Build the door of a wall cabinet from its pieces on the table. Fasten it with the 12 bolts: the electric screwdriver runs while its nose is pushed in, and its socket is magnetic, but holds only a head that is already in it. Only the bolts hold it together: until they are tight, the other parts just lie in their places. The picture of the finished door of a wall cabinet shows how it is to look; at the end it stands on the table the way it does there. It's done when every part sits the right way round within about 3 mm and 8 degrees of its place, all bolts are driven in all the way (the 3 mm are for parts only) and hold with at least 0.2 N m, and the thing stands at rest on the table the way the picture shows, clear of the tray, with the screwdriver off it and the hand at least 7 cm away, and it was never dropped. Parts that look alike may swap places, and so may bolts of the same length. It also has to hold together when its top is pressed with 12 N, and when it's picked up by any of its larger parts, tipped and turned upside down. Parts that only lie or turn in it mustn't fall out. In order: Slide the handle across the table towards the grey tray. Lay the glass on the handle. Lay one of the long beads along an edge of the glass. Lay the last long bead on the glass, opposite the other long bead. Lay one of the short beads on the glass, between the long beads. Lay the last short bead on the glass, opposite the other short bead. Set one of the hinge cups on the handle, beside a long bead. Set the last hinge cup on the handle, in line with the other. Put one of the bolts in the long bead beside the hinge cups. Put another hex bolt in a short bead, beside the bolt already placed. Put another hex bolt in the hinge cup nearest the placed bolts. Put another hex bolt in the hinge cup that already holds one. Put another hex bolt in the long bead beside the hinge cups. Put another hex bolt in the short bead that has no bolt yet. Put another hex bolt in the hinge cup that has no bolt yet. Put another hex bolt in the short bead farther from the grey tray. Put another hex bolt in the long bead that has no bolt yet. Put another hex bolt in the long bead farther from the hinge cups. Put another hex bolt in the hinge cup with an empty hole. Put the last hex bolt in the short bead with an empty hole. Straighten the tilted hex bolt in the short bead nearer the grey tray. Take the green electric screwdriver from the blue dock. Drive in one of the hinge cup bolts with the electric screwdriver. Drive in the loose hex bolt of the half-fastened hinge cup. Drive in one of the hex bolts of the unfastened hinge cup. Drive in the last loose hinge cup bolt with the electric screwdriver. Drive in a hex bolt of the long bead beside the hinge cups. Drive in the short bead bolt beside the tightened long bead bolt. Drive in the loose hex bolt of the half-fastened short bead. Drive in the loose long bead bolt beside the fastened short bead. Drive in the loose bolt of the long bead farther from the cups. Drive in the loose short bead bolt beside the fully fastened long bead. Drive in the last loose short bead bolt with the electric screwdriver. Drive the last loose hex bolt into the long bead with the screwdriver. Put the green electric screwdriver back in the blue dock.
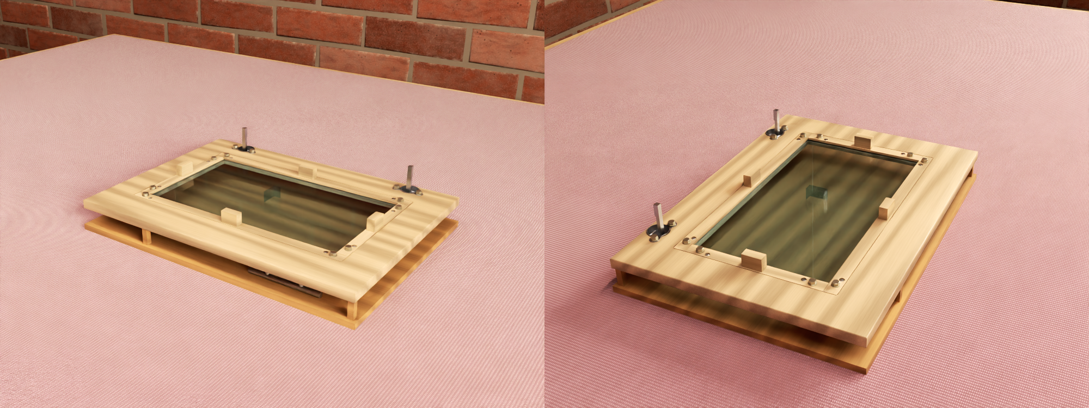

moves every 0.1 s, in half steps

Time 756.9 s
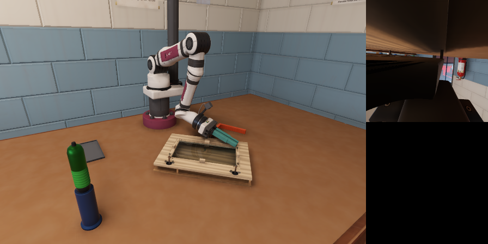C524 R551596413581532452551499586006

R500500500
hold
R500502500
hold
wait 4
R500502500500500500514
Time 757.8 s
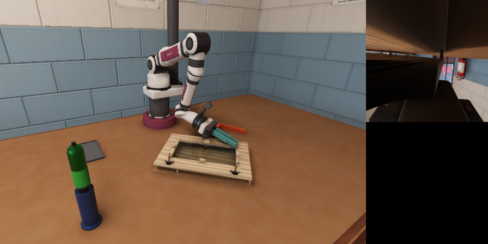C524 R551596413581532451552500586006

R500502500500500500505
hold
hold
hold
hold
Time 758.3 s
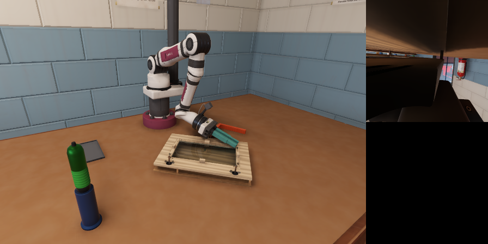C524 R551597413581532451552500586011

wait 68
R500498500
R498484498
R495468495502500498500
R475460484511504494500
R450462468519506490500
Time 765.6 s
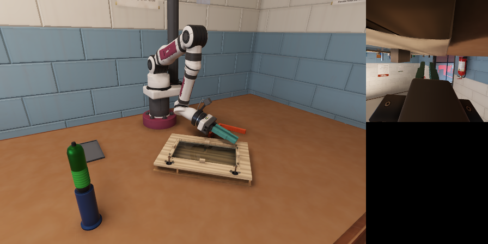C524 R550592412581532452552498586011

R429468458523508487500
R416474453524508485500
R408482451524508485500
R408490453521506488500
R405494457516504493500
